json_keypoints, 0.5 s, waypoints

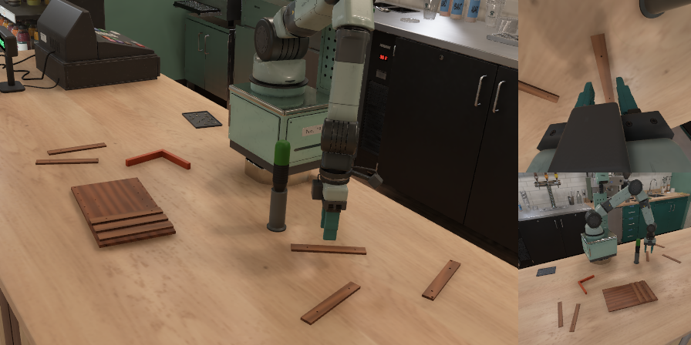R 162 401 57, 0 0 -100, -57 -82 0, 42. Camera 1018 1282 736, -54 -73 -41, -82 57 6
{"arm": {"points": [162.5, 401.6, 177.1, 180.1, 426.9, 57.0, 144.9, 375.6, 57.2]}}

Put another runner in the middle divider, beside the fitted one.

{"arm": {"points": [151.7, 406.2, 164.9, 169.7, 431.7, 44.9, 134.0, 380.8, 44.8]}}
